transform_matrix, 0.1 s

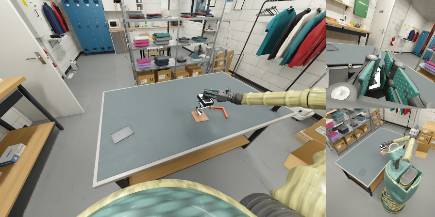R 766 -457 231, 50 87 1, 87 -50 0, 11. Base. Head -10 42. Camera 133 -16 700, 73 -13 -67, -17 -99 0
matrix: -0.002 0.866 0.500 0.766 -0.006 -0.500 0.866 -0.457 1.000 -0.002 0.006 0.231; gripper: 0.011
base: 0.000 0.000 0.000
head: -0.171 0.735

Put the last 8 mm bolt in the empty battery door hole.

matrix: -0.005 0.866 0.500 0.766 -0.007 -0.500 0.866 -0.457 1.000 0.001 0.009 0.235
head: -0.173 0.735
